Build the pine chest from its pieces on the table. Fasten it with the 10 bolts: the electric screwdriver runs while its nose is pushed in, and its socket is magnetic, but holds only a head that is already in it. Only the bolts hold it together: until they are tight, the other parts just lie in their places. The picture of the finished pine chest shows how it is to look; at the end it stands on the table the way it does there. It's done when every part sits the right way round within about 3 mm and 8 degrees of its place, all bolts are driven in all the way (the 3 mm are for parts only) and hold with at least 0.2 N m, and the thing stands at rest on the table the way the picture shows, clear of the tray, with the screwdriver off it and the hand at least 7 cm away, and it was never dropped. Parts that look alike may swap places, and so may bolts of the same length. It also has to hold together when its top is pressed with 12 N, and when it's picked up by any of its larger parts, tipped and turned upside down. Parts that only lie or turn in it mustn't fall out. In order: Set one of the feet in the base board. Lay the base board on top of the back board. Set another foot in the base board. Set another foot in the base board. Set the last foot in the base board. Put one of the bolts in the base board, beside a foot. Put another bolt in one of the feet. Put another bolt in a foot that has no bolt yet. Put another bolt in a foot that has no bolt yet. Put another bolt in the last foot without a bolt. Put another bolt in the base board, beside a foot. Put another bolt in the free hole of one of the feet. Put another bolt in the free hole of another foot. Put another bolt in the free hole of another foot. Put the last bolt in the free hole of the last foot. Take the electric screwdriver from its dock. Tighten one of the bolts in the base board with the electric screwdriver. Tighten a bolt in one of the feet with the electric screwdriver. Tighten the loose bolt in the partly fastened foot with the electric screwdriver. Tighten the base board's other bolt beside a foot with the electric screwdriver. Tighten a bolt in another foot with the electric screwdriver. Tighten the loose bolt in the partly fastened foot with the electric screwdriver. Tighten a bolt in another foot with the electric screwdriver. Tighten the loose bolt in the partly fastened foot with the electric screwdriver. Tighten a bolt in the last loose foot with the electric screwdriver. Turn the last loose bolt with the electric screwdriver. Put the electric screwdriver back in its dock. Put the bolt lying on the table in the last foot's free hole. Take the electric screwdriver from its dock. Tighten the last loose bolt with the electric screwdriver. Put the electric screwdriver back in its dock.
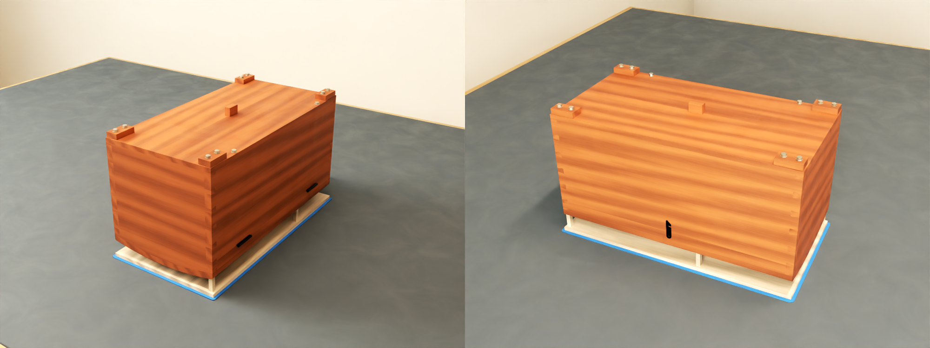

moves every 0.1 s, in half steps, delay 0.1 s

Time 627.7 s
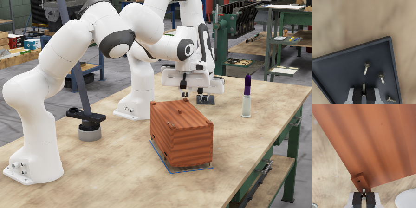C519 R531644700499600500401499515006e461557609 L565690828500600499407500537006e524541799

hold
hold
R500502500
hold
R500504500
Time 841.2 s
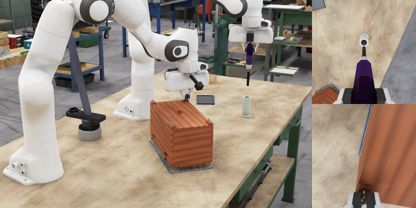C519 R531645696499600500412499452006e443542636 L610611767500600500596500474028e494527774

hold
hold
hold
hold
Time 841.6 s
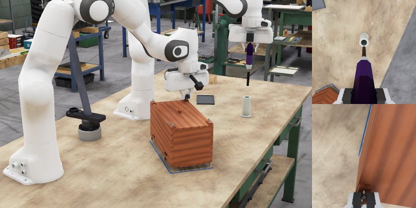C519 R531645696499600500412499452006e443542636 L610611767500600500596500474028e494527774

hold
hold
hold
hold
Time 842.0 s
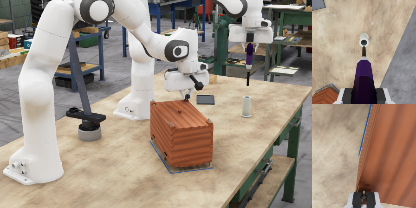C519 R531645696499600500412499452006e443542636 L610611767500600500596500474028e494527774

hold
hold
hold
hold
